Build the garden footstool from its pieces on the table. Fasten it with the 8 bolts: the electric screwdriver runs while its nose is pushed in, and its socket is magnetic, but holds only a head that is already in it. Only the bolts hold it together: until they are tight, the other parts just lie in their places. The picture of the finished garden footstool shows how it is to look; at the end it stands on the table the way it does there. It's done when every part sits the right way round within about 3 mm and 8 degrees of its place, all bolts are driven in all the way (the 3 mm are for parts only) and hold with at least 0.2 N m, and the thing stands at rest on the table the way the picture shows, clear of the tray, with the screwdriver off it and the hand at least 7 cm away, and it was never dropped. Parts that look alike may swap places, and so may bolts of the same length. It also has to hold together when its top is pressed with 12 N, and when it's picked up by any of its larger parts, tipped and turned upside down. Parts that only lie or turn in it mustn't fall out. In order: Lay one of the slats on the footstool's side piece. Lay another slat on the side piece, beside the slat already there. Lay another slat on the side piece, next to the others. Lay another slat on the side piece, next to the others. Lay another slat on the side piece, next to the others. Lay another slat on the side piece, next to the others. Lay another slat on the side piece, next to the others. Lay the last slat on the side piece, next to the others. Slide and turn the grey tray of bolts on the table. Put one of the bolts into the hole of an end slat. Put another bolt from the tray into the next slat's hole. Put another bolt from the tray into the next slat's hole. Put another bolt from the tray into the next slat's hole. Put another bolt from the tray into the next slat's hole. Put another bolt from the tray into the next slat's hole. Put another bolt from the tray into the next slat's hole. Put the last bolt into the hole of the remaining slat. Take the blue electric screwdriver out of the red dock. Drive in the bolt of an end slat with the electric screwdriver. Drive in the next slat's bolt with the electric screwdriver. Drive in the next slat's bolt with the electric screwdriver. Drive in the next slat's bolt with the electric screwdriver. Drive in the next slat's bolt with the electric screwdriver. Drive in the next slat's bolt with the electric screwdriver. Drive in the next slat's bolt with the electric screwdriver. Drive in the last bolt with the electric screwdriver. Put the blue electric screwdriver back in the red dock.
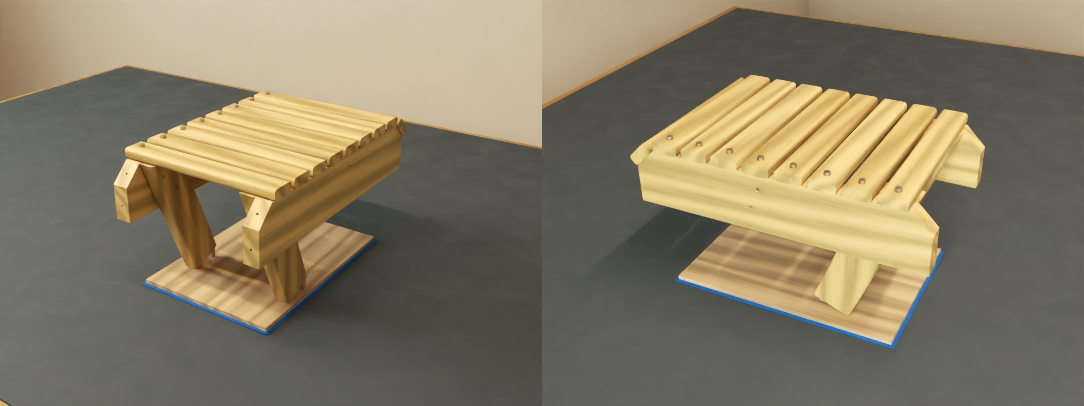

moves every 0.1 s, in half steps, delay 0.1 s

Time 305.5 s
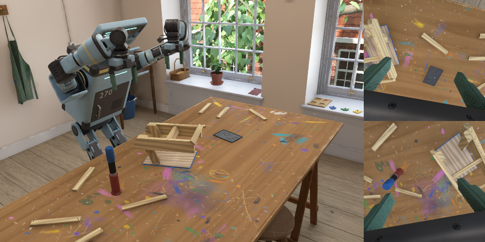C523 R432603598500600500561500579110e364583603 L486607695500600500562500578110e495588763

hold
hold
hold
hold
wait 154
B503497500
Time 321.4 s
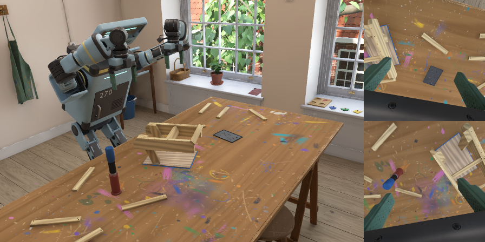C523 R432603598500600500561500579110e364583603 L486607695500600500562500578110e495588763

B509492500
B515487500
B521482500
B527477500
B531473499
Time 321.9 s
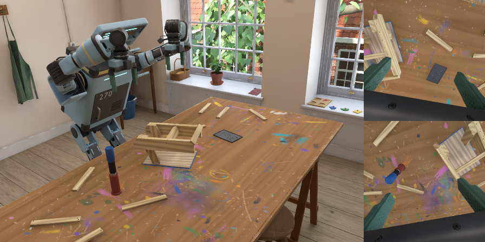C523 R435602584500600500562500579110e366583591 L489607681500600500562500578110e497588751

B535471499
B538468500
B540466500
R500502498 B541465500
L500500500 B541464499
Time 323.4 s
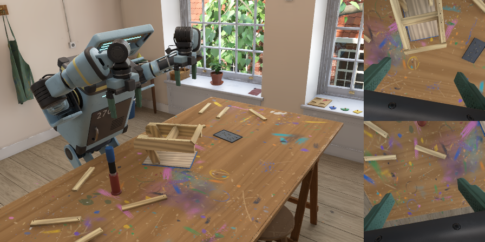C523 R447603519500600501562500579110e379583524 L502607616500600501562500578110e510588684

hold
hold
hold
hold
hold
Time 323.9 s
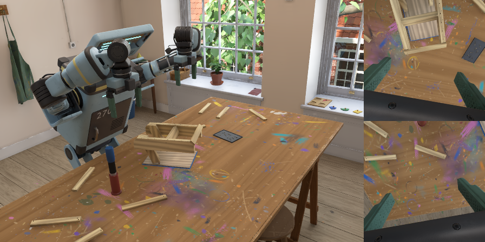C523 R447603519500600500562500579110e379583525 L501607616500600500562500578110e510588684

hold
hold
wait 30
R493506503500504500500
R486512507500510500500e477498493
R477520512500518498500e461492492
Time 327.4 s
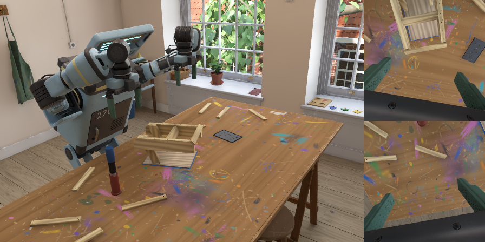C523 R446604520500600500565500576110e376583524 L501607616500600500562500578110e510588684

R468528516500524498497
R458540518500530500500e446510485
R452544517500534500495
R448544516500536498500
R446542516500534498496
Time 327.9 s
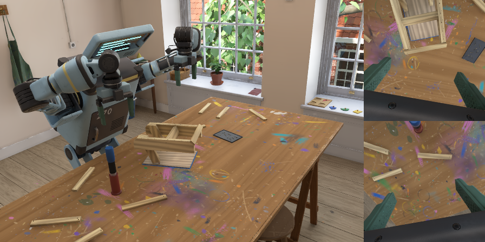C523 R434615525501600499584499554103e361585520 L501607616500600500562500578110e510588684

R446546516502534500500
R444550513502536500496
R443550511500536500500e436524495
R439546508500536500496
R440544506502534500500
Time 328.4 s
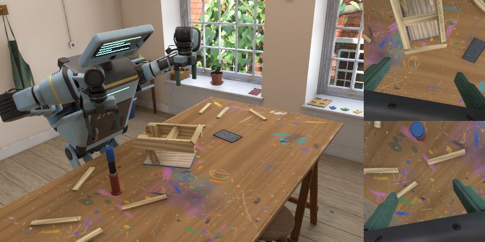C523 R418628528502600499597499523091e344593518 L501607616500600500562500578110e510588684

R442548505502534500496
R442550503500536500500
R439548500500536500495
R439546498502534500500
R440546496500534500496
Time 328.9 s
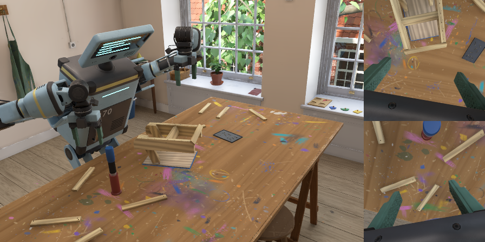C523 R400643529502600499599498486078e326604519 L501607616500600500562500578110e510588684

R440548494500534500500
R443548491500536502495
R443550489502536502500
R444550487502534500496
R444548485500534500500
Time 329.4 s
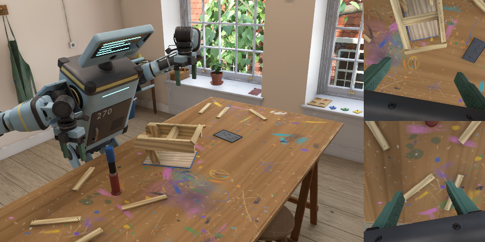C523 R385655526501600499590499457069e309616526 L501607616500600500562500578110e510588684

R446548485500536502495
R450548484500536502500
R453548480500534500496
R455548479500534500500e462532537
R457550479500536500495
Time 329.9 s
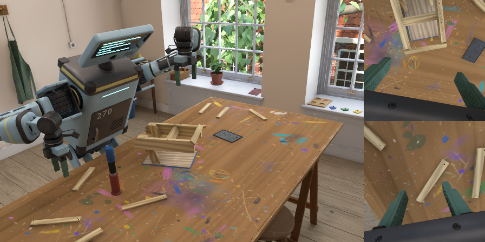C523 R370670520500600499568500426055e297625537 L501607616500600500562500578110e510588684

R460546478500536500500
R462544476500534500497
R469544473500534500500
R473542472500536500500e489512516
R478542469500536500500
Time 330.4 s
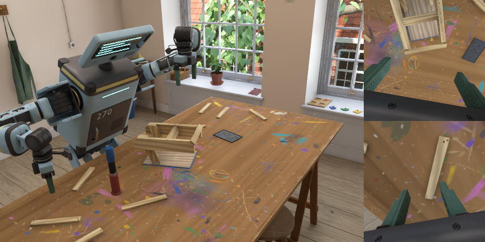C523 R361682513500600500539500408052e291629544 L501607616500600500562500578110e510589684

R482542466500534500500
R486540467500532500500
R492538470500530500503
R497534477500524500500
R497528483500518500495e505504495
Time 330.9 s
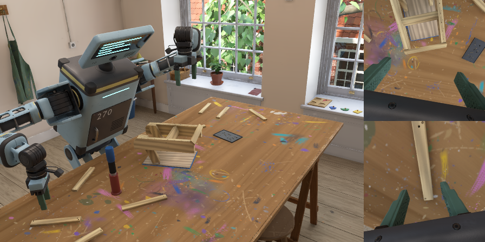C523 R359692506500600501514501401055e292628543 L501607616500600500562500578110e510589684

R498520491498510500500
R499514496498504500500
R500508500
hold
hold
hold
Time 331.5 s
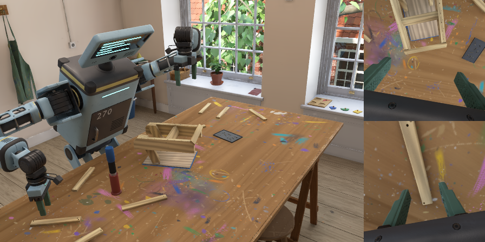C523 R358695504500600500509500400050e292629542 L501607616500600500562500578110e510588684

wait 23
R502504500
R504510503
R505518503500500500503
R509530506e508486489
R509538506500502500496
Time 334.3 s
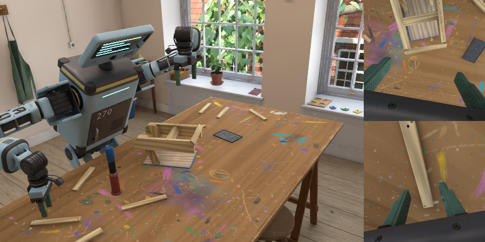C523 R360700505500600500509500400053e293628541 L501607616500600500562500578110e510588684

R509544506e516478481
R505546505500500500491 Le500508498
R504540503e516484483
R502534502 Le500504498
R504522501500500498500e513484486
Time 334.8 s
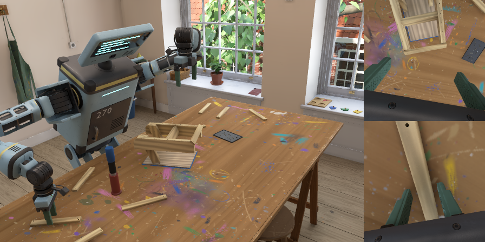C523 R362710506500600500508500400044e297624536 L501606616500600500562500578110e510587685

R497522504 Le501510496
R502508498e507488493
Le501508496
R503502496500500500503e507488493
R498504500500500500503 Le503510496
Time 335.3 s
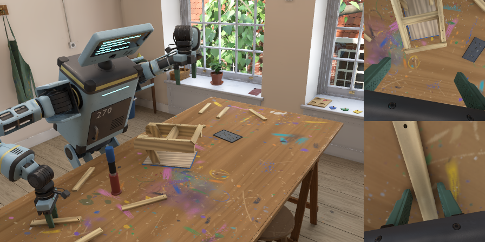C523 R362713506500600500508500400047e298624535 L501606617500600500562500578110e510588685

R502502498500500498496e505486495
R498504502502500500460 Le501510496
R500502500500500500460e503494496
R498502502500500500471 Le501508496
Re505488495
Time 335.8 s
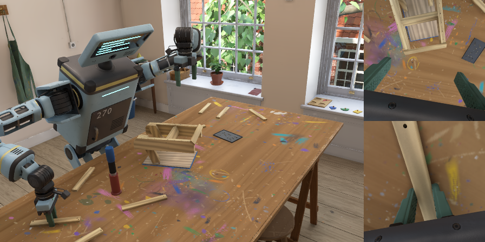C523 R362714506500600500508500400027e299623535 L501606616500600500562500578110e510587685

Le503508496
R500502500
hold
hold
hold
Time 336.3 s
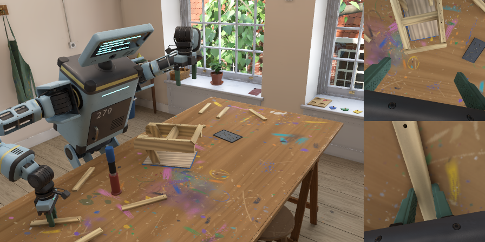C523 R361714506500600500508500400027e299623535 L501607617500600500562500578110e510588684

hold
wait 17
R500500502
R500496502 L498500500499500504500
R499486504 L496502497498498510500e498496510
R499470504502502500500e493494505 L493506496494496517500e499492516
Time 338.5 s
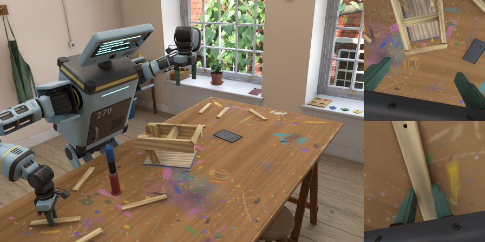C523 R361712507500600500508500400027e298624536 L501608616496600500562502579110e510588685

R501456504505504503500 L489506496493496523500e500496518
R505440507513508507500 L487506493492494529500e501500516
R510430510519512508500 L487512491493492533500e503506517
R515424515522516511500 L487508493493492535500e505508515
R523420519526520513500 L487506493495492536500
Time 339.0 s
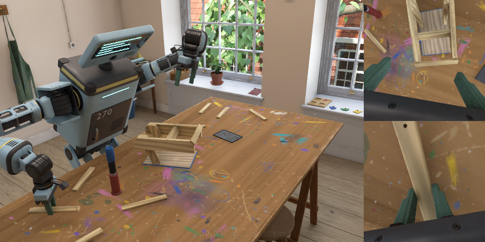C523 R363695509495599514498514401027e299622535 L497610614469595492553524581110e511588690

R529420526528520514500 L489510492497490534500
R539418530528520512500 L487508491499490535500
R545418538528520512500 L487506493499490535500
R552420543530518514500 L489506496502488533495
R560424547530518514500 L489506496503488533500
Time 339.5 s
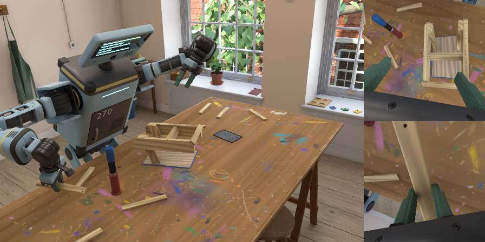C523 R376671520488589544475540412027e309619526 L494612613439578486532540586105e514596691

R566426548528520512500 L489504496503488535496e507524507
R568430548528520512500 L489504496503488533500
R572434549526520511500e558476473 L489504496505488534496
R573438553526518511500 L491504494507488534500
R574440558526518511500 L493504494508488532497
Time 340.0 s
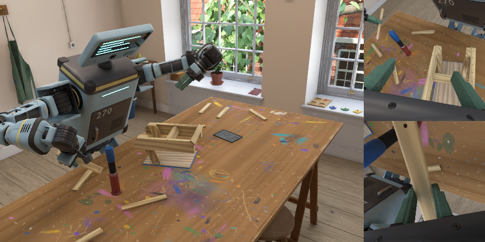C523 R393654532488575565456554428027e326613518 L491613611420558482510542590097e515603693

R576444558526520511500e557482483 L491506496510488533500
R579444555527518509500 L491504496510490533496
R581448553525518509500 L493504494512490533500
R585454554524518511500e561486490 L493504494512488533496
R587454554526518511500 L493502494512488531500
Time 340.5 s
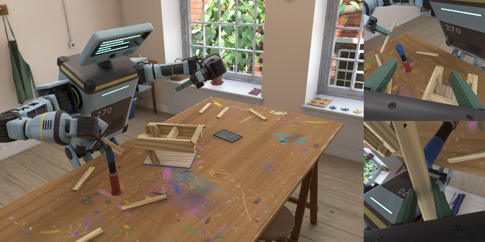C523 R418637549494554584438564454027e343609514 L489614610408530476486531594086e516611695

R585454556527518509500 L493502496514490531497
R585454554525520509500e558490497 L493504494516490532500
R585454552524520511500 L495502495514490531497
R587458552526520511500 L496502497514490529500
R589460555527520509500 L495500495516490530496e499514514
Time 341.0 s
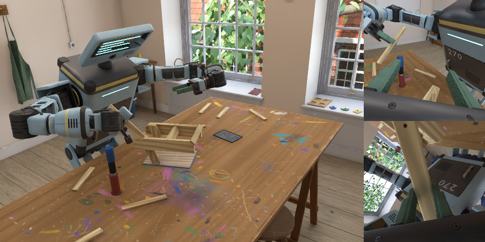C523 R442625565505532595425564483027e360607514 L487615609405506470471510595076e517619698

R585466554527520509500 L495504493518492530500
R585468554526520511500e554502507 L497504493518492530497
R587470552528520512500 L497504495516492530500e499520516
R586470550526520511500e553512511 L496502497516492530497
R573474543523520509500 L497498495519492528500e496508518
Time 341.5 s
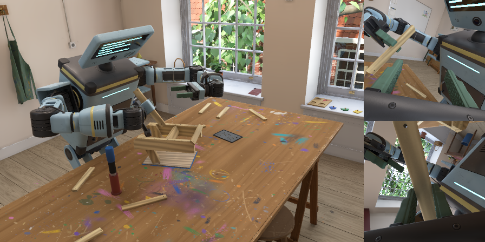C523 R464616578519511598418557509027e377607516 L486615607408487463464488593070e516623702

R556492534520516510500 L497514493522492531496
R540486522515512505500 L499500494519492528500
R526498513509508504500 L499510494521494529497
R513496507504504501500 L499504494521494529500
L497504493521494529497e496508518
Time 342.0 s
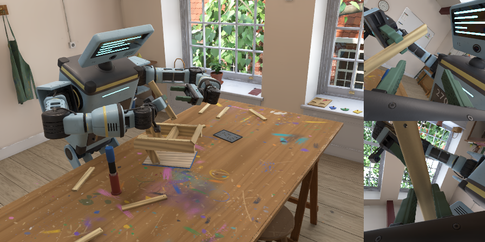C523 R474614584528500596416550524027e383610518 L486617606417471453466459585063e515628707

L497504493521494529500
L499504494521496529497
L499504494521496529500
L499504494521496529497
L499504494523496529500
